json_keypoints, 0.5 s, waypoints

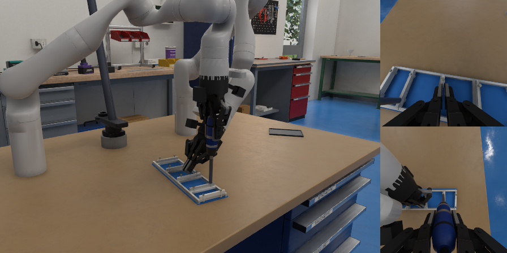R 529 10 177, 0 0 -100, 97 -24 0, 31. L 440 9 49, -4 -67 -74, -100 6 0, 4. Camera 1093 -584 408, -71 65 -26, 67 74 1
{"right": {"points": [528.9, 9.6, 296.5, 504.3, 15.9, 176.5, 553.4, 3.9, 176.5]}, "left": {"points": [445.1, 89.0, 138.4, 428.4, 9.7, 49.0, 452.3, 8.2, 49.1]}}

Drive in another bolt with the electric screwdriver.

{"right": {"points": [528.4, 9.8, 291.2, 518.8, 12.4, 171.2, 538.3, 7.6, 171.2]}, "left": {"points": [445.1, 88.9, 138.3, 426.9, 9.8, 49.0, 453.8, 8.1, 49.1]}}
